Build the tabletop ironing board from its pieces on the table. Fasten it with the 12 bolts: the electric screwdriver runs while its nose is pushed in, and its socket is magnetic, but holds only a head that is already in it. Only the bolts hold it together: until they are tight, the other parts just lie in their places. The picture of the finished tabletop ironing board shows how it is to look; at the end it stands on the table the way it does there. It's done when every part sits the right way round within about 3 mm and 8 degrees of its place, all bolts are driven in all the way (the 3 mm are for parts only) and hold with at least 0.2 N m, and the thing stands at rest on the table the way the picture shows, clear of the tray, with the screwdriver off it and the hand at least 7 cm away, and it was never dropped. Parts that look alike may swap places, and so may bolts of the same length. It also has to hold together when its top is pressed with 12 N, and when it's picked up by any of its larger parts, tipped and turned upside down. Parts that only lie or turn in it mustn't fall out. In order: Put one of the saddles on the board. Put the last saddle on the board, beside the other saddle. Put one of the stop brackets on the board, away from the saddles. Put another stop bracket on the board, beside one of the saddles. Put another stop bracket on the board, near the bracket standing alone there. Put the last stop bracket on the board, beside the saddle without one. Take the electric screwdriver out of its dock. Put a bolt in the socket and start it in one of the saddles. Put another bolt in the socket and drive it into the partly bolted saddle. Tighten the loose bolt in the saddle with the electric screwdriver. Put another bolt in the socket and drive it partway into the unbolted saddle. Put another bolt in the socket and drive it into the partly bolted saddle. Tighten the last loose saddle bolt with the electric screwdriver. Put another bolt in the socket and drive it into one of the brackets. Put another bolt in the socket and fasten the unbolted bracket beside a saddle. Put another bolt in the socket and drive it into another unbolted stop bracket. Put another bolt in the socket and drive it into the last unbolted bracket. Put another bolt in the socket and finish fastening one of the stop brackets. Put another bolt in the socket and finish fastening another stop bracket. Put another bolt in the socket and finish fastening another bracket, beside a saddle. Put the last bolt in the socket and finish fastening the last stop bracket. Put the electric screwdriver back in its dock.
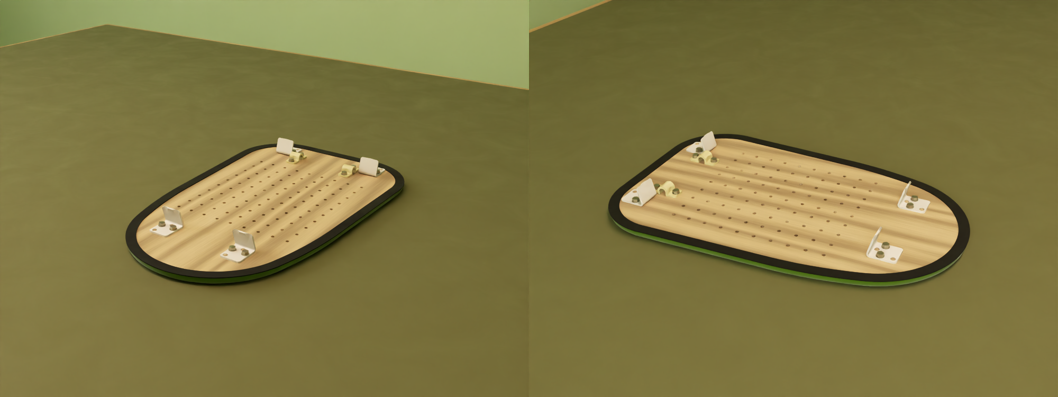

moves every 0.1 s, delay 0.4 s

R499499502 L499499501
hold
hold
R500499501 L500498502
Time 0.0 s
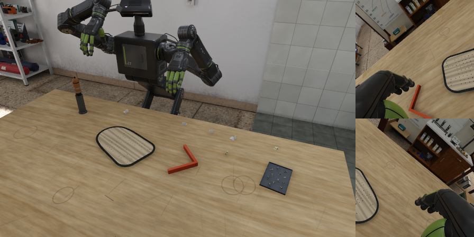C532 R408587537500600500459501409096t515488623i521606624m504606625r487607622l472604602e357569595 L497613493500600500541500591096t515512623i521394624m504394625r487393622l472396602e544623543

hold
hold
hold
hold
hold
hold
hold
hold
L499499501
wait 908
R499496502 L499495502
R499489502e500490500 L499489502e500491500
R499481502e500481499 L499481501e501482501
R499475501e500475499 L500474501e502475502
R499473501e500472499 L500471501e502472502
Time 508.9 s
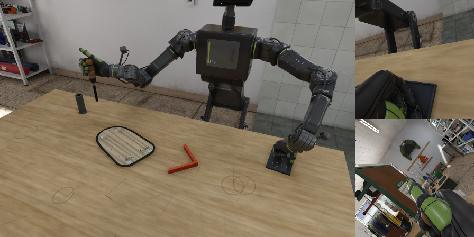C532 R395593497420490441441489580000t566595580i521543579m505537574r489539575l470552578e454638570 L618683448515599502516499401002t518466606i518440608m506457574r490460566l479461559e648604476

Lt499501500i500501499
L501502501t500498499i501504498m500500499r500500498l500500499
L501501501t500497499m500500497r500500497l501500497
Lt500496499i501504499
Li500503499m500500497r500500497l501499497
Lt500498499m500500497r500500497l500500497
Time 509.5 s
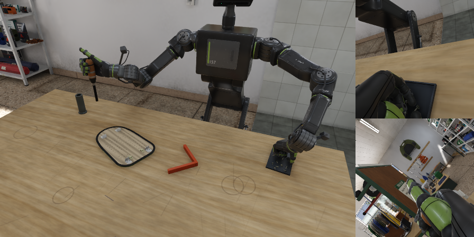C532 R395593497420490441441489580000t566595580i521543579m505537574r489539575l470552578e454638570 L618683448515599502516499401001t518465606i518441607m506457574r490459566l479461559e648604476

Lt500498499m500500497l500500498
Li500502500m500500497r500500497l500500498
Lt499498500m500500497l500499498
L501499501500500500500m500500497r500499497l500499498
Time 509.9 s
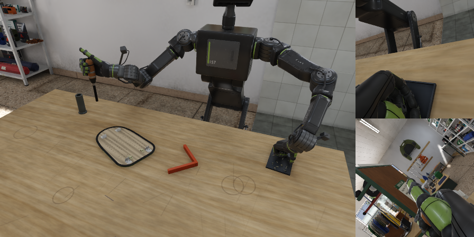C532 R395593497420490441441489580000t566595580i521543579m505537574r489539575l470552578e454638570 L618683448515599502516500401000t518461604i519445606m506457570r490460562l479460555e648604476

Lt500499501m500499498
Lt500499501i500502500r499499499l500499499
Lt500499500i500502499m500499499r499499499
Lt500498500i500503499m500499499l500499499
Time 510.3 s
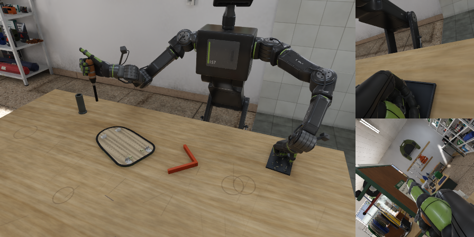C532 R395593497420490441441489580000t566595580i521543579m505537574r489539575l470552578e454638570 L618683448515599503516500401000t518459604i519446606m507457566r490459559l479460553e648604476

Lm500499499r500499499
Lm500500499r500499499
L500499501r500499499
Lm500500499
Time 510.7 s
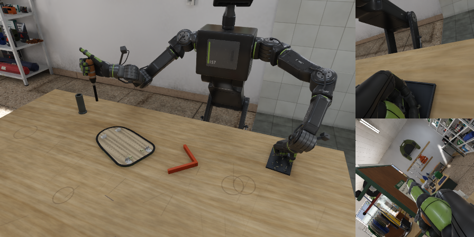C532 R395593497420490441441489580000t566595580i521543579m505537574r489539575l470552578e454638570 L618683448515599503516500401000t518459604i519447607m507455564r490458557l478459552e648604476

hold
L501500501t500498500
hold
hold
hold
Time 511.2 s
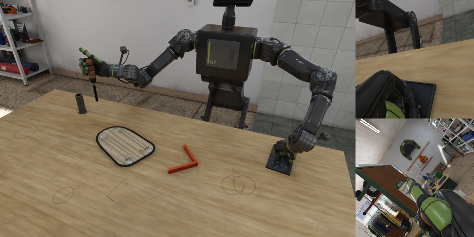C532 R395593497420490441441489580000t566595580i521543579m505537574r489539575l470552578e454638570 L618683448515599503516500401000t518458604i519447607m507455563r490457556l478458551e648604476

hold
hold
hold
hold
hold
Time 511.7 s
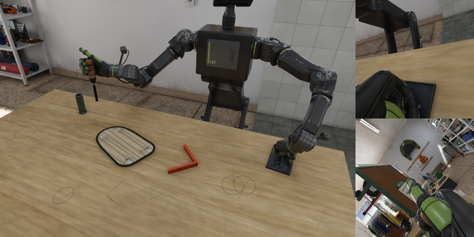C532 R395593497420490441441489580000t566595580i521543579m505537574r489539575l470552578e454638570 L618683448515599503516500401000t518458604i519447607m507455563r490457556l478458551e648604476

hold
L500499501
L500497501t500499500m500500501
L500494502i500502499r500500501l500500501
L501489502m500501502
L501486502i500502499m500501502r500501501l501501501
L500486501t500499500m500501502r500501501l501501501
L499488501m500500502l501501501
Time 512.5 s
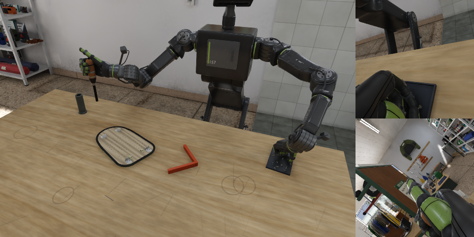C532 R395593497420490441441489580000t566595580i521543579m505537574r489539575l470552578e454638570 L618682448515599503516500401000t518458605i519447607m507455563r490457557l478458551e648603476

Lr500500501l500500501
Lr500500501l500500501
Li500502499m500500501
hold
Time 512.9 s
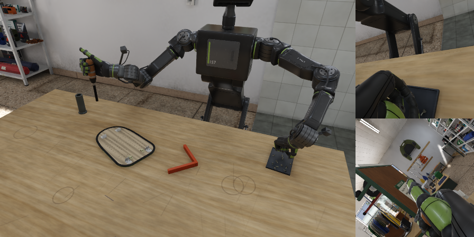C532 R395593497420490441441489580000t566595580i521543579m505537574r489539575l470552578e454638570 L618677448515599502516500401000t518458605i519447607m507456566r490458558l479459553e650601477

hold
Lt500499500
hold
hold
hold
Lr500500501
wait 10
Ll500500501
hold
hold
hold
hold
hold
hold
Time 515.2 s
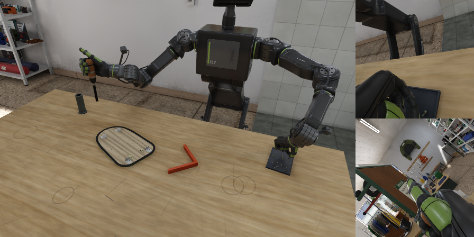C532 R395593497420490441441489580000t566595580i521543579m505537574r489539575l470552578e454638570 L618677448515599503516500401000t518459605i519447607m507456567r490458560l478459555e650601477

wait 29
L500499500500496500500t501494497i501507497m500500501
L499499499500489500500t501489494i502511494m499500500r500500499
L498500497499481500500t501491495i502508495m500500501r500501500
L497501496499473500500t501497498i501502497m500501503r500500502l501501502
L496502496500469501500t500505501i498495500m500500506r500500502l501502503
L495501496500467501500t500504501i497495501m500500506r500500502l501501503
L495500496500467500500t500507502i498494501r500500502l500501502
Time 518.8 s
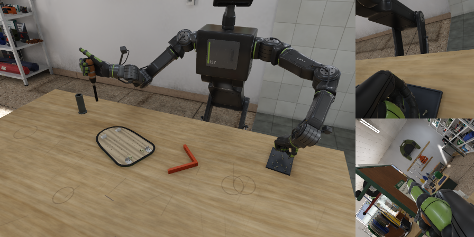C532 R395593497420490441441489580000t566595580i521543579m505537574r489539575l470552578e454638570 L617677448514599504531500405000t518458605i520448607m506456567r490459560l478459555e651601477

L495499497500469500500t500504501i499497501r500500502l500500502
L496499498499475501500t500504500i500497500r500500502
L497500499499482501500r500500502
L498500500500490500500
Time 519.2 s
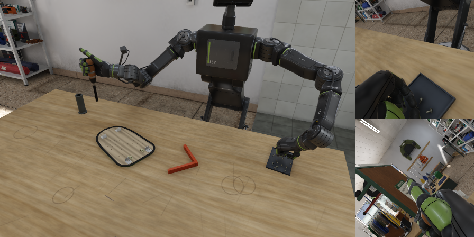C532 R395593497420490441441489580000t566595580i521543579m505537574r489539575l470552578e454638570 L615678446511599511572500430000t518462606i518443608m506457574r490459563l479461558e657602481

L499499500r500501501
Lr500501501
hold
hold
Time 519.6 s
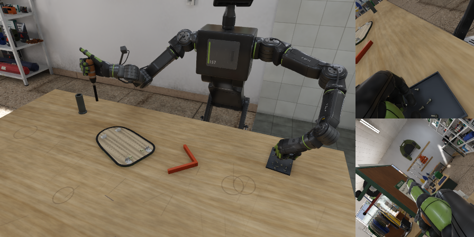C532 R396593497420490441441489580000t566595580i521543579m505537574r489539575l470552578e454638570 L613678445507599513588500453002t518466606i518440608m506456574r490459565l479461559e662602484

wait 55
L500500502
L498503505500503500500
L497506507500506500500
L498506505
L500505503
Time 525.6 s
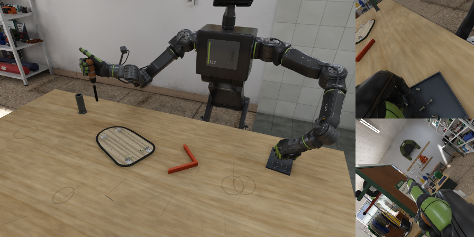C532 R395593497420490441441489580000t566595580i521543579m505537574r489539575l470552578e454638570 L613678445507599513589500453003t518466606i518440608m506456574r490460566l479461559e662602484

L501504502
L501503501
L500503500
L500503500
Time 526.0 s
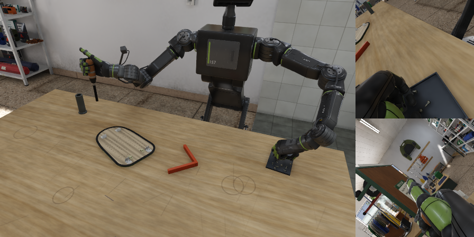C532 R395593497420490441441489580000t566595580i521543579m505537574r489539575l470552578e454638570 L612681447508599513586500449003t518466606i518440608m506456574r490460566l479461559e661603483

L500502501
L500502502
hold
Lt500500501
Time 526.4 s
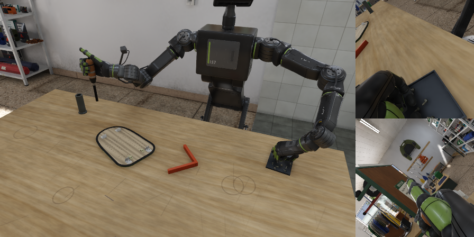C532 R395593497420490441441489580000t566595580i521543579m505537574r489539575l470552578e454638570 L612683447508599513586500449003t518466606i518440608m506456574r490460566l479461559e660604483

L501500501i499499501
L501500501500501500500
Lt500501501
hold
hold
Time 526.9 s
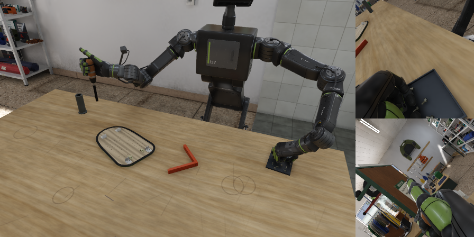C532 R395593497420490441441489580000t566595580i521543579m505537574r489539575l470552578e454638570 L612683447508599513586500449002t518466606i518440607m506456574r490460566l479461559e660605483

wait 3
Lt500498499i500502499m500500499r500500499
Lt501496498i501504498m500500497r500500497l500500498
Ll501500497
Lt500497499m500500497r500500497
Li500502500m500500497r500500497l501499497
Lm500500497r500500497
Lt500499500i500502500m500500497r500500497l500500498
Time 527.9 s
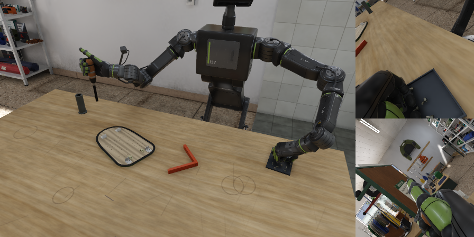C532 R395593497420490441441489580000t566595580i521543579m505537574r489539575l470552578e454638570 L612683447508599513586500448000t518463605i519443606m507456572r490460564l479461558e660605483

Lt500498500i500502500m500500497r500500497l500500498
Lm500500497l500500498
Lt500498500m500500497r500499498l500499498
Lt500498500i500502500
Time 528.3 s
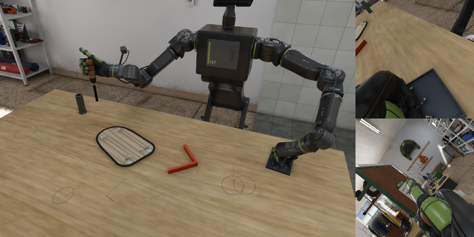C532 R395593497420490441441489580000t566595580i521543579m505537574r489539575l470552578e454638570 L612684447508599513586500448000t518461604i519445606m507456568r490460561l479460555e660605483

Lm500499498l500499499
Lt500497499i500503499r499499499l500499499
hold
Ll500499499
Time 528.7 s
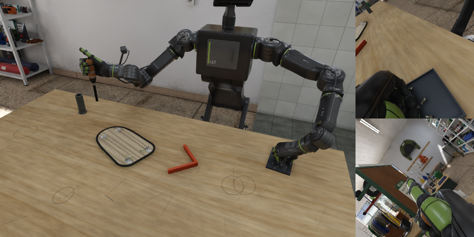C532 R395593497420490441441489580000t566595580i521543579m505537574r489539575l470552578e454638570 L612683447508599513586500448000t518460605i519446606m507456565r490459558l479460552e660605483

Lr500499499
L500497500
L500495500t500498499i500502499m500500501r500499500l500500501
L501490501r500500501
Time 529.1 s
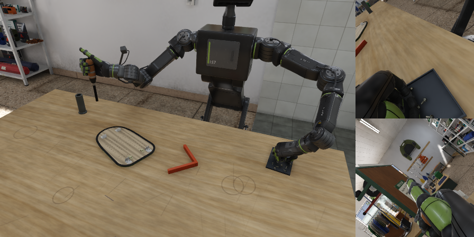C532 R395593497420490441441489580000t566595580i521543579m505537574r489539575l470552578e454638570 L612683447508599513586500448000t518460605i519446607m507455563r490458557l478459551e660605483

L501487502m500500502l501501502
L501486501r500500502
L500487501
L500492501m500500501r500500501l500500501
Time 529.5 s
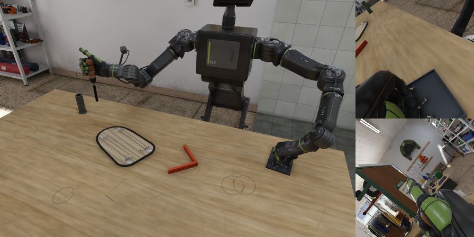C532 R395593497420490441441489580000t565595580i521543579m505537574r489539575l470552578e454638570 L613682447508599513586500448000t518460605i519446607m507455564r490458557l478458551e661604483

Lt500499500
hold
Lm500500501
hold
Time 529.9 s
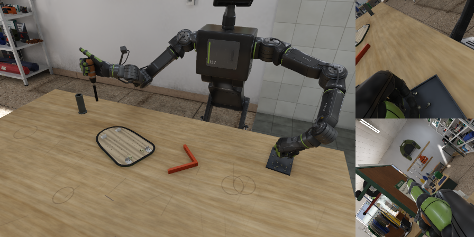C532 R395593497420490441441489580000t566595580i521543579m505537574r489539575l470552578e454638570 L613677447508599513586500448000t518460605i519446607m507455565r490458559l479459553e662602484

Lr500500501
hold
hold
hold
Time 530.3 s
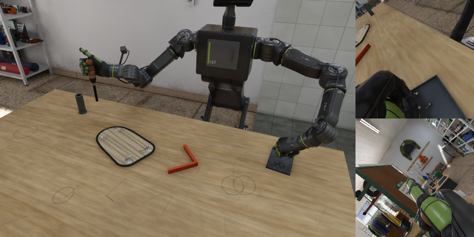C532 R395593497420490441441489580000t566595580i521543579m505537574r489539575l470552578e454638570 L613677447508599513586500448000t518460605i519446607m507456566r490458559l478459553e662602484

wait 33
R501498501
R508497501500498500500 L493497503503498500500e496497496
R518496500500495501500e501504505 L485495506507495501500
R531497500500492502500 L474491508512492501500e487503492
R542496500500490503500 L465488510516489502500
R548500497501488503500 L459489513520487502500
R549497495500487504500 L456486513521486502500
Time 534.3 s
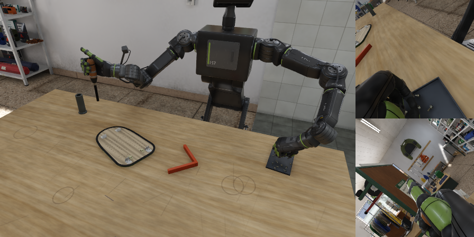C532 R399593497422490438439489578000t565595580i521543579m505537574r489539575l470552578e454640571 L610676448507598518587503451000t518460605i519446607m507456566r490458560l478459553e660601483

R549498493499487504500e505507505 L456486514521486502500
R549499493499487504500r500500497 L458486514520486502500
R550499492499487504500 L458487514520486502500
R551499491499487503500 L458488514520487503500
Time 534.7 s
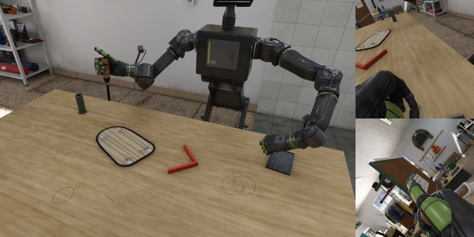C532 R419591494434486426427485567000t565595580i521543579m505537574r489538575l470552578e457644575 L592671454500589545594515470000t518460605i519446607m507456566r490458560l478459553e653605479

R550498490499487503500 L458488514520486503500
R548499489499488503500e510506490 L457488514521486502500
R548501487498488502500r500500496 L457488515521486502500
R547501486498488502500 L457489515520486503500
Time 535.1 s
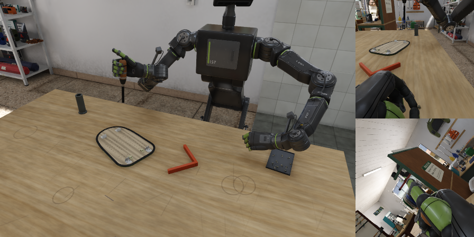C532 R441591489450482415417482552000t565595580i521543579m505537574r489538575l470552578e461647574 L574665461486572568597522496000t518460605i519446607m507456566r490458560l478459553e647608477

R548500485498488502500 L459489516519487502500
R548500486497488502500m500500495e515505484 L460488516518487502500
R547500488497488501500 L468491513515489502500
R546500490497488501500 L478494510511493501500
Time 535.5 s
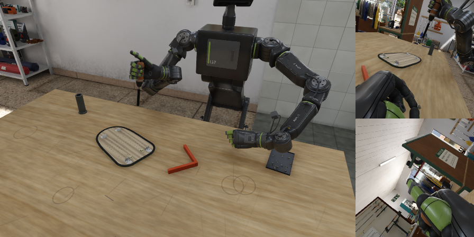C532 R462592483467478408409480538000t565595580i521543579m505537574r489538575l470552578e467651569 L554659468469547583595522523000t518460605i519446607m507456566r490458560l478459553e643613476

R548499493496487501500 L488495506506496501500
R550497496496487501500e516504489
R550495500496487500500
R548493504495486500500
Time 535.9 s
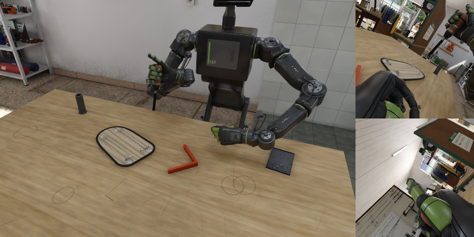C532 R483592476484473405405480522000t565595580i521543579m505536573r489538575l470552578e474653562 L540655474457527586590516541000t518460605i519446607m507456566r490458560l478459553e641618477

R547492510495486500500
R546490515495486500500
R546488519495486499500e513502493
R544487520495486499500
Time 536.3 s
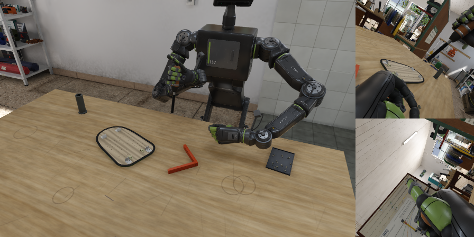C532 R506591475502466406402480505000t565595580i521543579m505536573r489538575l470552578e482656557 L539655474455525586589515542000t518460605i519446607m507456566r490458560l478459553e641618477

R542487521494487499500
R540488521494488499500l500499499
R532490518496490499500
R521493514497493500500
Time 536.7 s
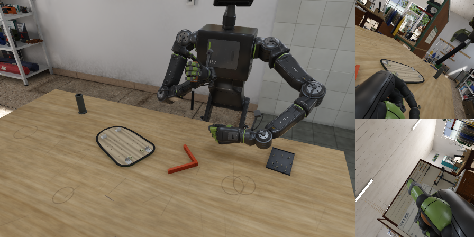C532 R526586481520459411403481486000t565595580i521543579m505536573r489538575l470552578e489657554 L539655474455525586589515542000t518460605i519446607m507456566r490458560l478459553e641618477

R511496508498496500500
hold
R500498501
hold
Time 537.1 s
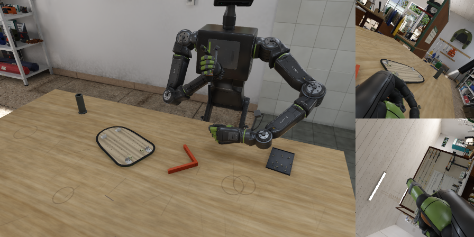C532 R541582488532453418405481474000t565595580i521543579m505536573r489538574l470551577e496658553 L539655474455525586589516542000t518460605i519446607m507456566r490458560l478459553e641618477

R499498502500499501500
hold
hold
hold
hold
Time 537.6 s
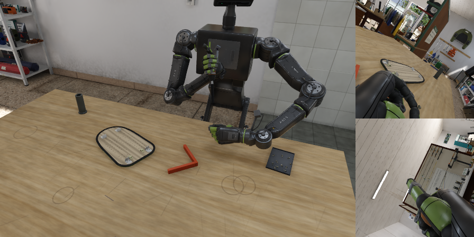C532 R542582489533452419406481473000t565595580i521543579m505536573r489538574l470551577e496658553 L539655474455525586589515542000t518460605i519446607m507456566r490458560l478459553e641618477

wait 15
Li500501500
hold
hold
Lt501498499
hold
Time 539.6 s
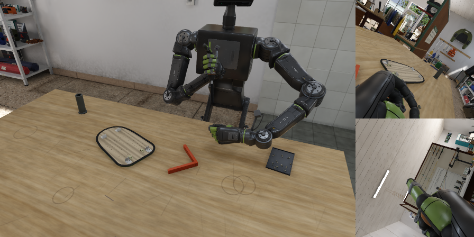C532 R542582489534452419406480472000t565595580i521543579m505536573r489538574l470551577e495658553 L539655474455525586589515542000t518460605i519446607m507456566r490458560l478459553e641618477

Li500502499
hold
hold
Lt500498499
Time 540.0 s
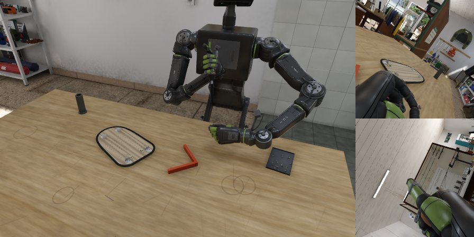C532 R542582489534452419406480472000t565595580i521543579m505536573r489538574l470551577e495658553 L539655474455525586589515542000t518460606i519446607m507456566r490458560l478459553e641618477

hold
hold
hold
hold
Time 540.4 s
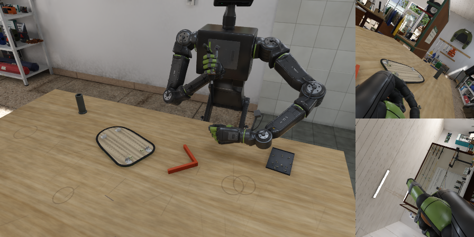C532 R542582489534452419406480472000t565595580i521543579m505536573r489538574l470551577e495658553 L539655474455525586589515542000t518460606i519446607m507456566r490458560l478459553e641618477

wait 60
R500499501
R500505499 L500499501500496502500
R501513496 L500500501500490505500
R503523493e494503508 L500500502501484508500t499498499
R504530491 L500499503501480511500
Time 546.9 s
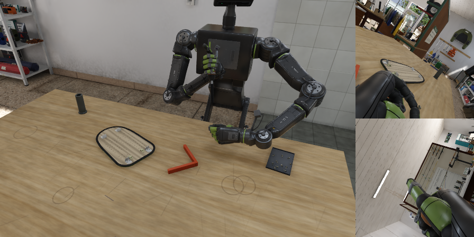C532 R542582489534452419406480472000t565595580i521543579m505536573r489538574l470551577e495658553 L539655474455525586589515542000t518460606i519446607m507456566r490458560l478459553e641618477

R503530491i500499497 L500500502501481510500
R502526492 L500500502501486507500
R500518494r500500496 L499500501500492504500
R500510497i500499496 L499499501
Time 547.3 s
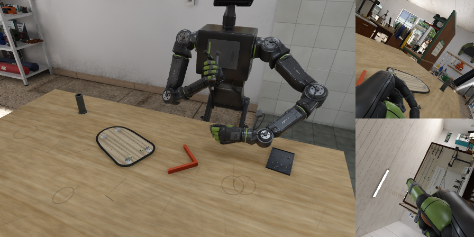C532 R543591485534452419406480472000t565595580i521543579m505536573r489538574l470551577e493660556 L538654474435518574576524560000t517459606i519446607m507456566r490458560l478459553e649625483

R500505499
R500503500m500501495
hold
hold
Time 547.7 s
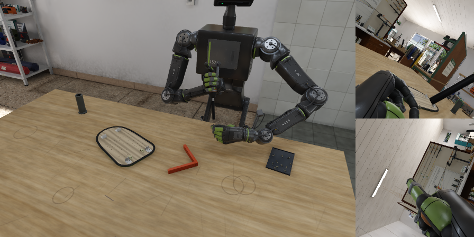C532 R544600482534452419406480472000t566595580i521542579m505536573r489537574l470551577e492661559 L538655473425513565565529570000t517459606i519446607m507456566r490458560l478459553e652630488

hold
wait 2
Lt501499500
hold
hold
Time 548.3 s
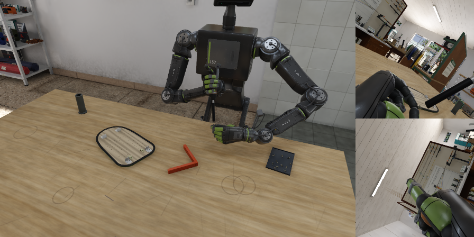C532 R544601482534452419406480472000t566595580i521542578m505536572r489537574l470551577e492661560 L538655473425513565565529570000t517459606i519446607m507456566r490458560l478459553e652630488

Lt500498499
hold
hold
hold
hold
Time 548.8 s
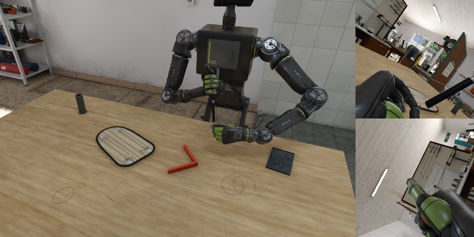C532 R544601482534452419406480472000t566595580i521542578m505536572r489537574l470551577e492661560 L538655473425513565565529570000t518460606i519447607m507456566r490458560l478459553e652630488

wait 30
Lt501498499
hold
hold
hold
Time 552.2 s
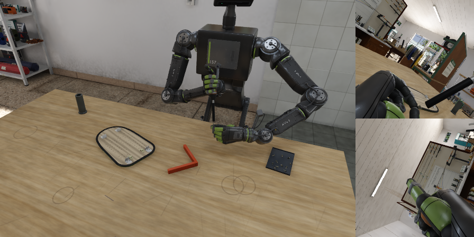C532 R544601482534452419406480472000t566595580i521542578m505536572r489537574l470551577e492661560 L538655473425513565565529570000t518460606i519447607m507456566r490458560l478459553e652630488

Lt500498499
hold
hold
hold
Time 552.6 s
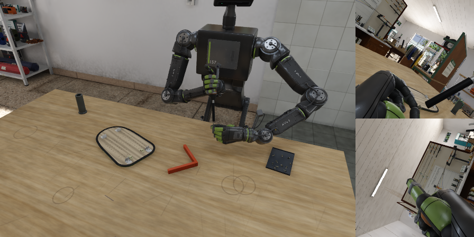C532 R544601482534452419406480472000t566595580i521542578m505536572r489537574l470551577e492661560 L538655473425513565565529570000t518460606i519447607m507456566r490458560l478459553e652630488

hold
hold
hold
hold
